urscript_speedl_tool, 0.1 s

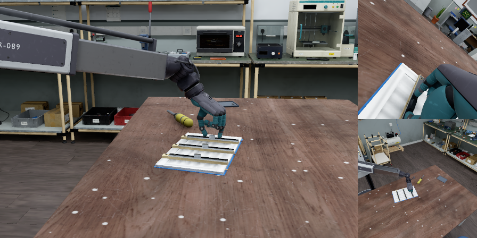R 107 372 1203, -3 100 1, 95 3 -31, 15, tips 15 24 121, 15 71 123, 6 36 87, -9 32 78, -18 32 70. Base. Camera 1165, 0 26 97, 100 0 0

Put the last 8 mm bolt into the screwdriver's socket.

speedl(in_tool([0.000, -0.003, -0.061, 0.00, 0.00, 0.00]), a=5)
rq_move(213)
set_thumb([0.000, 0.000, 0.000])
set_index([0.000, 0.000, 0.000])
set_middle([0.000, 0.000, 0.000])
set_ring([0.000, 0.000, 0.000])
set_little([0.000, 0.000, 0.000])
set_base([0.000, 0.000, 0.00])
